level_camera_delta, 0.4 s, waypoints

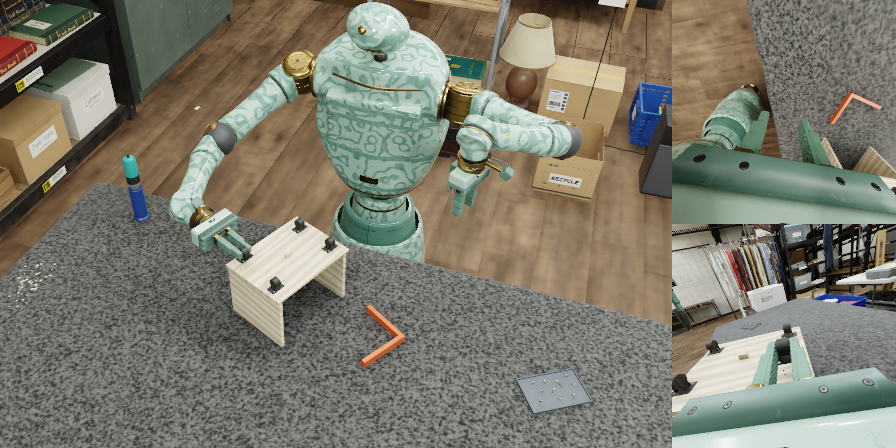R -204 1114 1158, 75 9 -66, -66 1 -75, 18. L 327 1049 1257, 0 100 1, -66 0 -75, 42. Base. Camera 2087, 1 66 75, 100 -2 0

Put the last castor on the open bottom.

R502519497500501500482 L499500499 B500500500
